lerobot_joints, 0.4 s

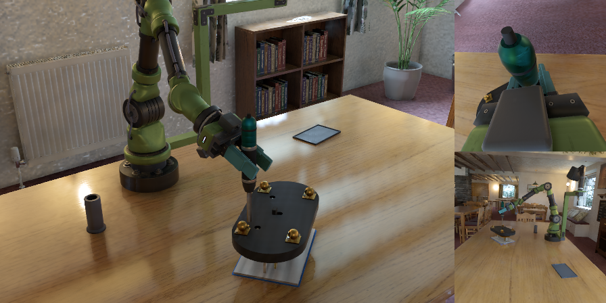R joints -13 13 -28 115 95 35 -123, 533 -24 255, 86 23 -46, 26 -97 0, 35. Camera 1268 -612 718, -74 52 -42, 58 81 -2
{"j1.pos": -13.1, "j2.pos": 12.5, "j3.pos": -28.2, "j4.pos": 114.7, "j5.pos": 95.1, "j6.pos": 34.7, "j7.pos": -122.9, "grip.pos": 37}

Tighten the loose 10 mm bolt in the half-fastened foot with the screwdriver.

{"j1.pos": -13.0, "j2.pos": 12.9, "j3.pos": -28.2, "j4.pos": 115.1, "j5.pos": 96.4, "j6.pos": 35.1, "j7.pos": -124.5, "grip.pos": 0}
